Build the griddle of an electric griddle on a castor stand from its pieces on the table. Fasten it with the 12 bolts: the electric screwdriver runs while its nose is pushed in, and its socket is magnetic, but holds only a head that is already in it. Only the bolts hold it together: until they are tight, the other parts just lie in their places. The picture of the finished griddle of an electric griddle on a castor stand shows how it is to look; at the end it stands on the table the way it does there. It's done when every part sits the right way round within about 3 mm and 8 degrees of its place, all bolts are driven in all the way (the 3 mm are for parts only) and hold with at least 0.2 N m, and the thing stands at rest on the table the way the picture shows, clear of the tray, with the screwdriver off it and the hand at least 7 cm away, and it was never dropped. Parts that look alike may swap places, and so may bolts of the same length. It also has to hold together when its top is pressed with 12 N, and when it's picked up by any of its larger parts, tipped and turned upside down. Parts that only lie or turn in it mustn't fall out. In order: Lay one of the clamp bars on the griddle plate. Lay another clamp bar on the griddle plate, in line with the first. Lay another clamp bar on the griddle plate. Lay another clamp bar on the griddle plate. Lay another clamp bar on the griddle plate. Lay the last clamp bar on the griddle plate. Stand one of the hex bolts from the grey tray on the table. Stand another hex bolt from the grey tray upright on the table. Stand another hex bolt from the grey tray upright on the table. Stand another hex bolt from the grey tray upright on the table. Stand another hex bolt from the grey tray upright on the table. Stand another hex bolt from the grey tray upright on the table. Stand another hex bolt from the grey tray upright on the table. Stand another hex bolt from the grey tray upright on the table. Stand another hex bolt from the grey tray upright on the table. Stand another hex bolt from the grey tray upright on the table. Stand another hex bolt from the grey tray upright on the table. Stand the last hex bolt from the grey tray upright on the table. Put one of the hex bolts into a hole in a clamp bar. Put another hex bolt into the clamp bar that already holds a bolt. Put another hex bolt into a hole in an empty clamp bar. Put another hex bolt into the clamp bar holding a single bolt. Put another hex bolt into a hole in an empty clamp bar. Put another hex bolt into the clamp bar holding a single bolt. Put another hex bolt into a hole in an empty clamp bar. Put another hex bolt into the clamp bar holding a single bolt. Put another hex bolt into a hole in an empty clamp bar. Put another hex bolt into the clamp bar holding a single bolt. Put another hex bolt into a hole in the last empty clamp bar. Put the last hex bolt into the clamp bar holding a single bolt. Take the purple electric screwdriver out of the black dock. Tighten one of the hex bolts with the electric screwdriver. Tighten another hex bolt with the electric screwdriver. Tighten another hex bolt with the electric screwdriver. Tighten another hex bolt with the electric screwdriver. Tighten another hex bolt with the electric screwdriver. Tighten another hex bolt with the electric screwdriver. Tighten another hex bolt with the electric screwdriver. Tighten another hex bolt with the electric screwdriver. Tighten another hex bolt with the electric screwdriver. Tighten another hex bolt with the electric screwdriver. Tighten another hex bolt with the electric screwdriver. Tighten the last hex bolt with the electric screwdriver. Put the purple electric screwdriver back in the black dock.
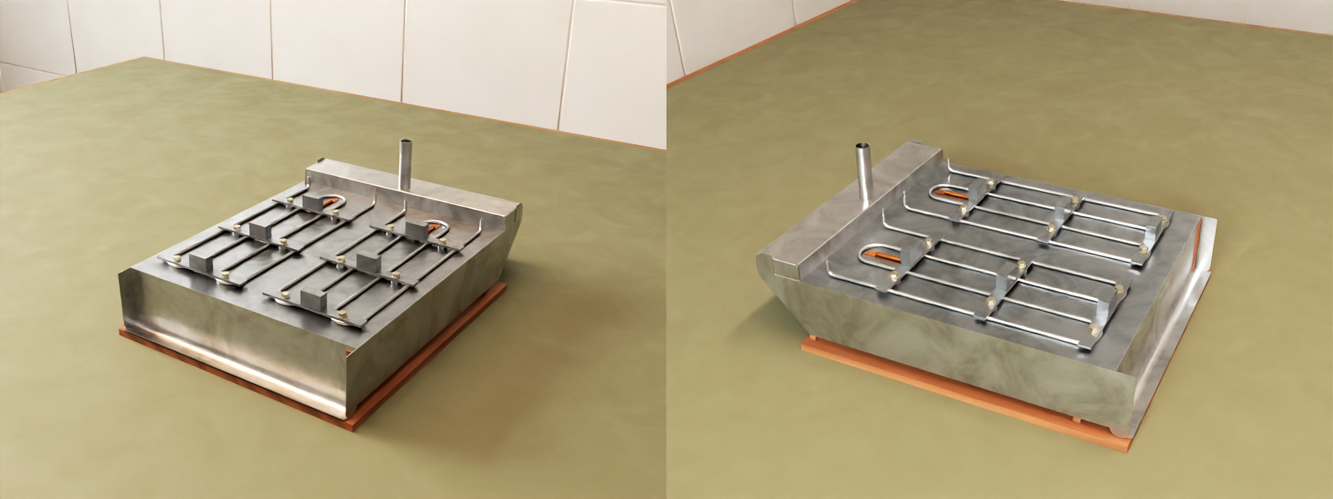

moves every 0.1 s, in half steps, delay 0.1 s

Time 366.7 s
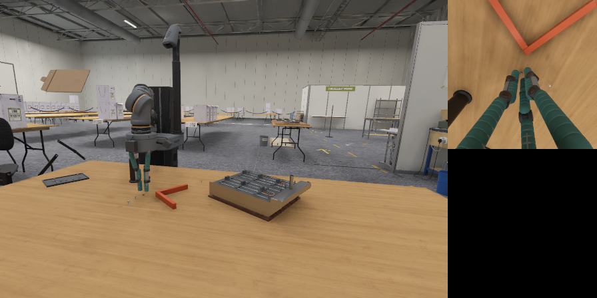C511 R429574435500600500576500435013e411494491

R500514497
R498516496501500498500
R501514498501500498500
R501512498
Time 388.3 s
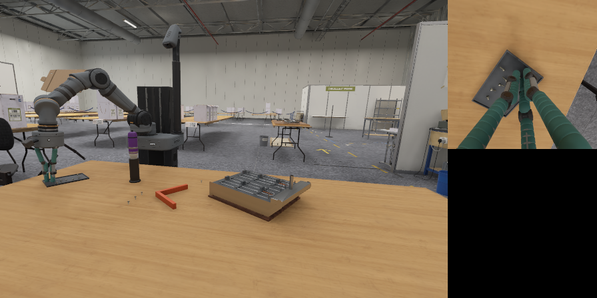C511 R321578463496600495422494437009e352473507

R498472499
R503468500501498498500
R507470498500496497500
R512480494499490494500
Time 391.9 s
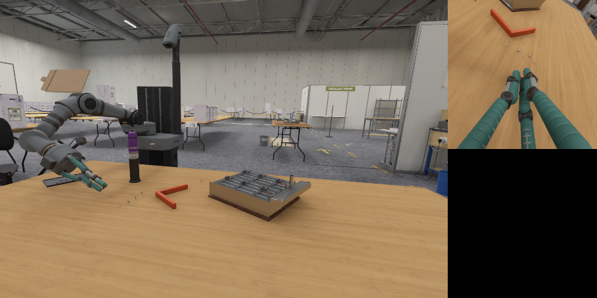C511 R397571427587545482535416458009e348505485

R545500476468488486500
R540500480470490487500
R538502483471492488500
R528504486479494492500
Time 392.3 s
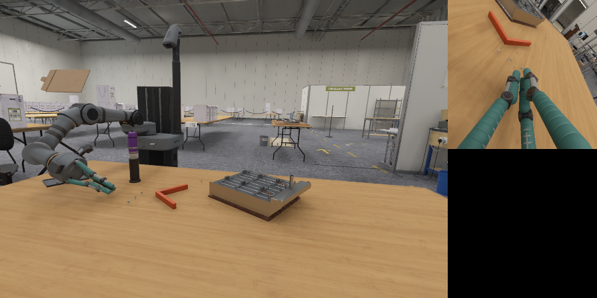C511 R406571422593532482529406483009e351516482

R521506488485496494500
R510514493491498496500
R505522496
R501522498
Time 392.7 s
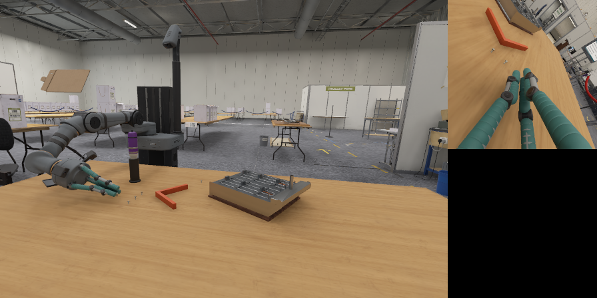C511 R410573420595527482526404493009e352522482

R498518499
R498512499
R498508499
R500504500
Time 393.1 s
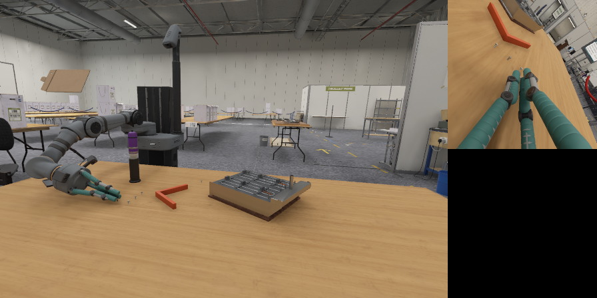C511 R410577420595526482525403493009e352527482

R500502500
hold
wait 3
R500502500
R500504500
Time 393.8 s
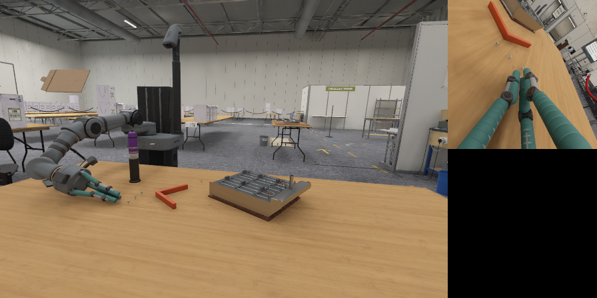C511 R410577420595526482525404493009e352527482

hold
R500502500
R500504500
R500504500
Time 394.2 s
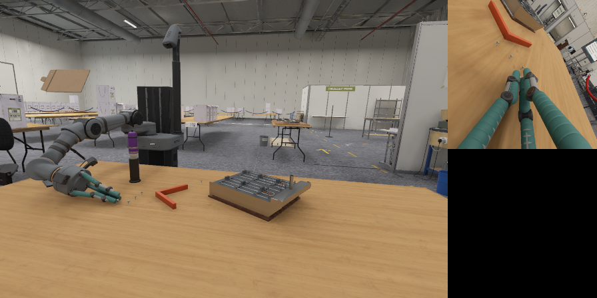C511 R410578420595526482525403493009e352528482

R500500500
hold
hold
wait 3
R500500500500500500504
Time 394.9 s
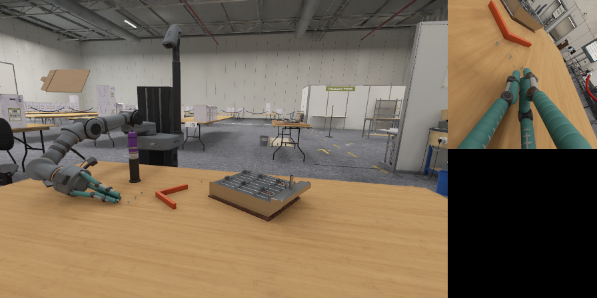C511 R410578420595526482525404493009e352528482

hold
hold
hold
hold
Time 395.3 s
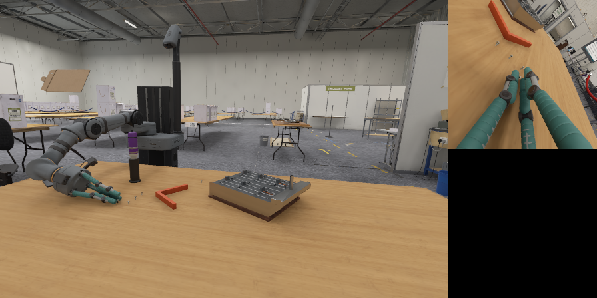C511 R410578420595526482525404493013e352528482

R497498500
R493498502
R488494503
R483490502500500500520
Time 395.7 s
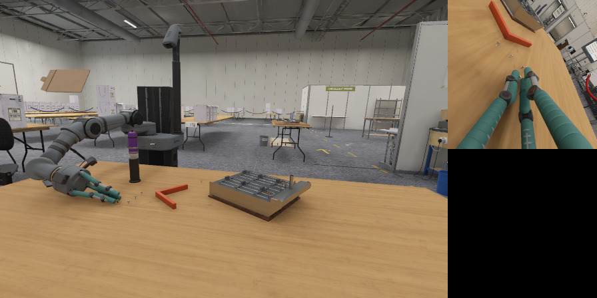C511 R409577420595526482525404493013e351527482

R485486504
R488482503
R493484502
R494490501
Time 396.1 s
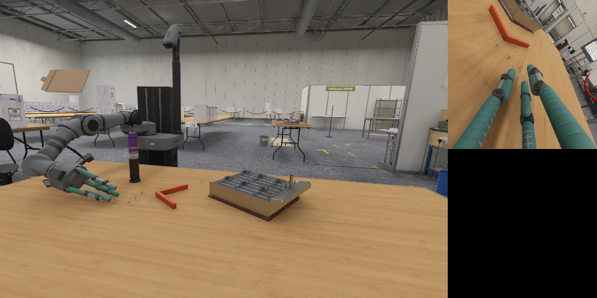C511 R406574421595526481526404493033e350523482

hold
R500498500
hold
hold
hold
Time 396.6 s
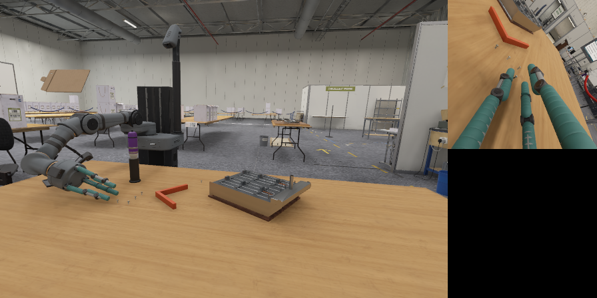C511 R406573421595526482525404493033e349522482

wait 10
R493500502500500503500
R485500506504502505500
R475498514508502509500
R464498521515504514500
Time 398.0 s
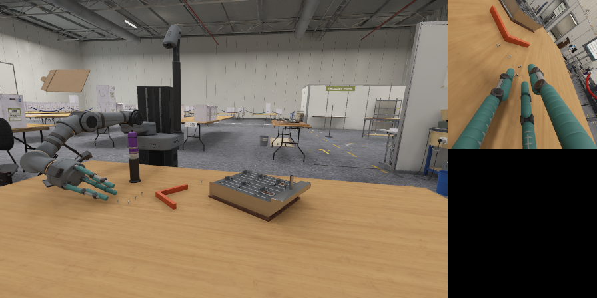C511 R403574422594529481528404491033e349520483

R450498527518506519500
R439496534522506521500
R435496536524508525500
R432498537525508526500
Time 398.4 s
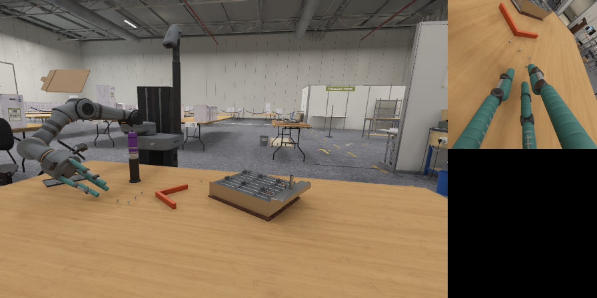C511 R390573429586547482542413473033e344503487

R432498537525510526500
R431498536524512528500
R431498536522512527500
R430498537522512527500
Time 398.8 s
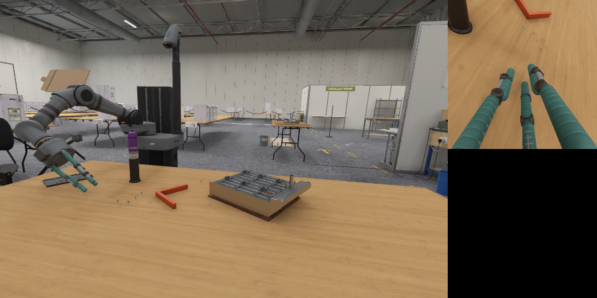C511 R377572436575564484553427457033e342492491

R430498537522514527500
R431498538521514528500
R430500537520516527500
R429500534520516527500
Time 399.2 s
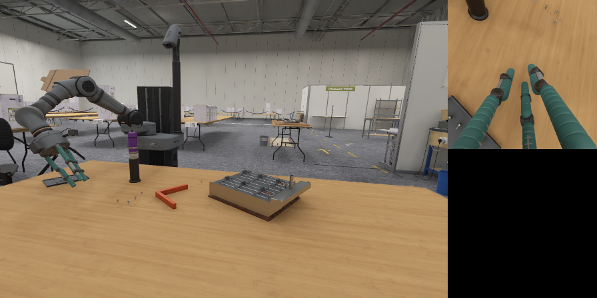C511 R360572446557581488560449438033e341480499

R429500534518518529500
R430500537516518529500
R431500538516518529500
R431498538516520529500
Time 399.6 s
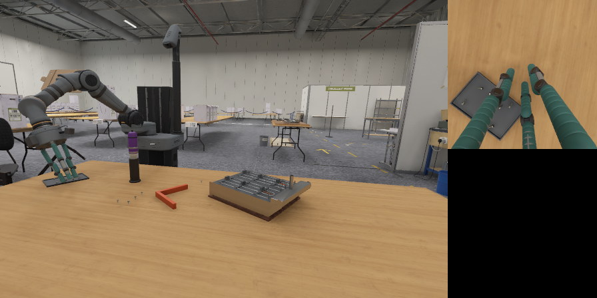C511 R344572454537593492559470425033e343474504

R432500537513520530500
R434500535511520528500
R435500534511520528500
R439500532510518527500
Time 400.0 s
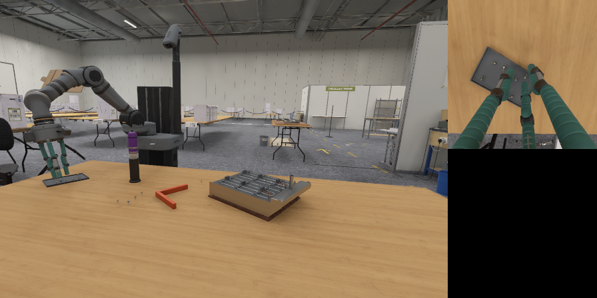C511 R330572462516599496550488414033e345469508

R450500527508516523500
R459500522506514519500
R474502515505508514500
R484504508502504507500
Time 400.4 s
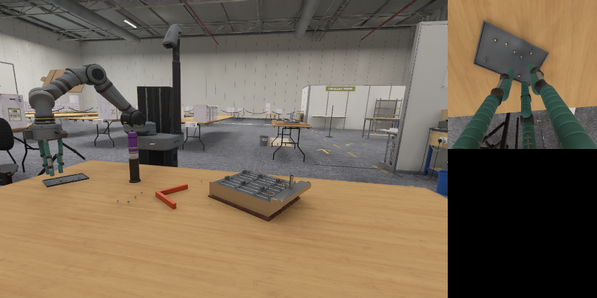C511 R321572467502600499542499409033e347468510

R492506504502502504500
R499508502
R501508498
R500508500
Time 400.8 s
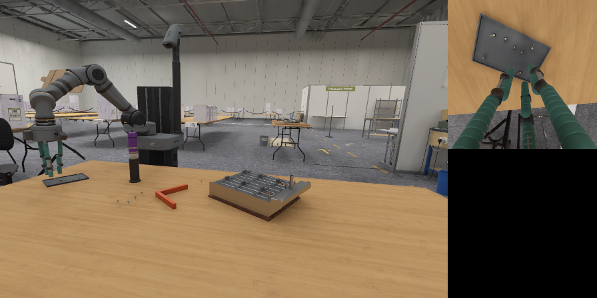C511 R320573467500600500541500409033e347468510

hold
hold
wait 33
R500500500500500500480
hold
